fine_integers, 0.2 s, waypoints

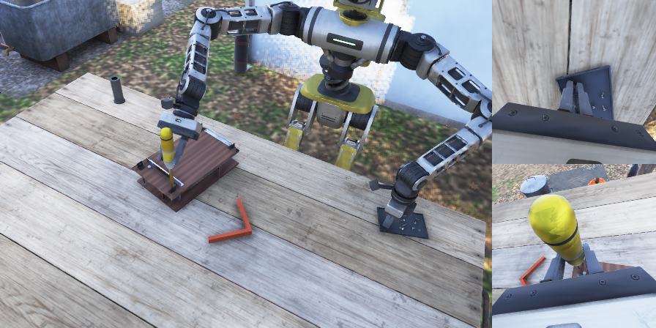R 688 -303 209, 77 6 -64, 9 -100 1, 33. L 436 324 18, 0 0 -100, -98 18 0, 6. Base. Camera 1273 182 921, -66 -28 -70, -44 90 6
68794,-30340,20853,-28106,-1300,-13244,3342,43566,32422,1762,-20128,24110,-65,610,0,0,0

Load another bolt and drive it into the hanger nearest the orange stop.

68798,-30328,20750,-28110,-1287,-13213,2366,43256,32379,1562,-20155,24112,-44,328,0,1,1
